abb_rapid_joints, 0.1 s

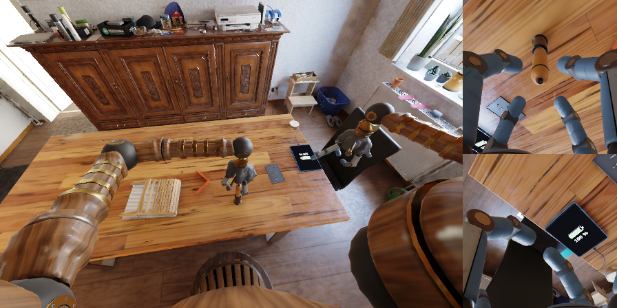R joints 91 85 -101 104 82 -81 19, 517 -631 318, 0 0 -100, 100 -9 0, 22, tips 0 -21 163, 146 0 158, 0 21 163, -144 0 160. L joints 15 68 -99 108 66 -89 16, 491 -108 242, 0 0 -100, -17 98 0, 70, tips 0 45 179, 45 0 179, 0 -45 179, -45 0 179. Torso joints 511. Base. Camera 111 -15 988, 61 -9 -79, -14 -99 0
T_ROB_R: MoveAbsJ [91.3,84.5,-101.2,104.2,81.7,-80.5,19.1], vmax, fine, tool0;
T_ROB_R: g_MoveTo 21.9;
T_ROB_R: Set_thumb [0.0,-20.7,162.8];
T_ROB_R: Set_index [145.8,-0.1,157.8];
T_ROB_R: Set_middle [0.0,20.7,162.9];
T_ROB_R: Set_ring [-143.5,-0.4,159.8];
T_ROB_L: MoveAbsJ [14.9,67.9,-99.3,108.3,66.0,-88.6,15.5], vmax, fine, tool0;
T_ROB_L: g_MoveTo 69.7;
T_ROB_L: Set_thumb [0.0,44.7,178.7];
T_ROB_L: Set_index [44.5,-0.2,178.8];
T_ROB_L: Set_middle [-0.3,-44.6,178.9];
T_ROB_L: Set_ring [-44.5,0.0,178.8];
Set_torso [510.7];
Set_base [0.0,0.0,0.0];

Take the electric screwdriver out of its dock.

T_ROB_R: g_MoveTo 22.0;
T_ROB_R: Set_thumb [0.0,-20.3,162.7];
T_ROB_R: Set_index [145.8,-0.1,157.9];
T_ROB_R: Set_middle [0.0,20.9,162.9];
T_ROB_R: Set_ring [-147.0,-0.4,156.4];
T_ROB_L: MoveAbsJ [14.9,66.3,-101.0,106.2,63.9,-86.8,14.4], vmax, fine, tool0;
T_ROB_L: Set_thumb [0.0,44.6,178.7];
T_ROB_L: Set_index [44.9,-0.2,179.0];
T_ROB_L: Set_middle [-0.3,-45.0,179.0];
T_ROB_L: Set_ring [-44.9,0.0,178.9];
Set_base [0.0,-0.1,0.0];
